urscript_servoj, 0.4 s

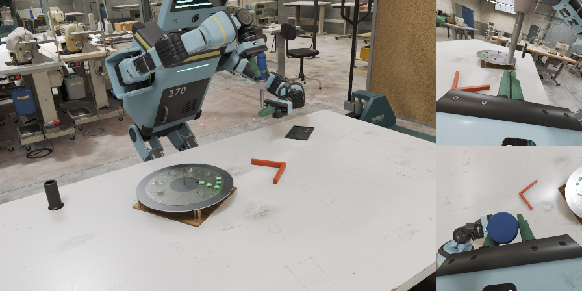R joints 141 5 -81 91 -100 99 -96, 525 49 318, 50 0 -87, 0 -100 0, 34. L joints 76 41 -52 97 -41 48 -79, 517 56 156, 0 -100 -3, -100 0 0, 2. Torso joints 346. Base. Camera 1489 -1026 645, -69 60 -39, 67 74 -6
servoj([2.4578, 0.0857, -1.4062, 1.5811, -1.7534, 1.7224, -1.6704]) # right
rq_move(176) # right
servoj([1.3188, 0.7137, -0.9045, 1.6919, -0.7157, 0.8460, -1.3727]) # left
rq_move(251) # left
set_torso([0.346])
set_base([0.000, 0.000, 0.0000])

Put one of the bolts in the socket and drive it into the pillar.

servoj([2.4611, 0.0829, -1.4041, 1.5727, -1.7531, 1.7233, -1.6759]) # right
rq_move(255) # right
servoj([1.4778, 0.7763, -1.0272, 1.7492, -0.8667, 0.8290, -1.1692]) # left
rq_move(255) # left
set_base([0.000, 0.000, -0.0002])
